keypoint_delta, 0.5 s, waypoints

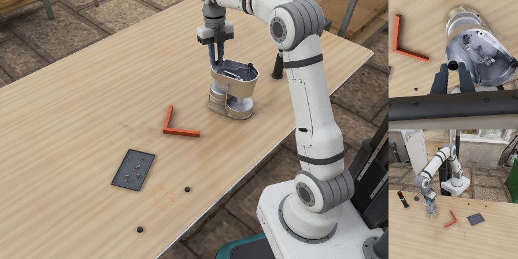R 83 700 958, 9 97 -21, 93 -1 36, 17. Base. Camera 1679, 1 74 67, 100 -1 0

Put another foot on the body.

R496509500504500498495500494 B500500500
